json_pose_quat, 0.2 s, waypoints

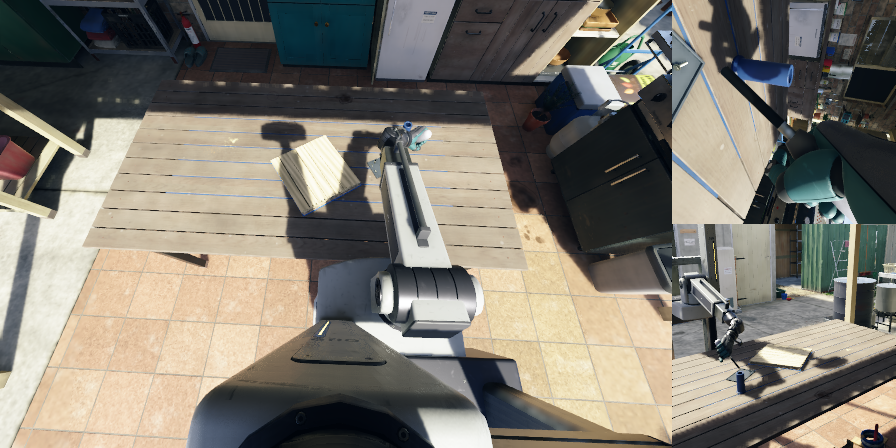R 651 -175 135, -18 -81 -56, 97 -23 2, 0, tips 35 65 102, 18 32 74, 5 29 74, -8 26 68, -19 27 69. Base. Camera 10 173 884, 36 1 -93, 3 -100 0
{"arm": {"position": [0.651, -0.175, 0.135], "rotation": [0.299, 0.694, 0.546, -0.362], "gripper": 0.000, "thumb": [0.035, 0.065, 0.102], "index": [0.018, 0.032, 0.074], "middle": [0.005, 0.029, 0.074], "ring": [-0.008, 0.026, 0.068], "little": [-0.019, 0.027, 0.069]}, "base": [0.000, 0.000, 0.000]}

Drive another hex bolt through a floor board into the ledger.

{"arm": {"position": [0.638, -0.177, 0.125], "rotation": [0.236, 0.741, 0.523, -0.350], "thumb": [0.034, 0.067, 0.101], "index": [0.020, 0.032, 0.074], "ring": [-0.008, 0.027, 0.054], "little": [-0.018, 0.027, 0.047]}}
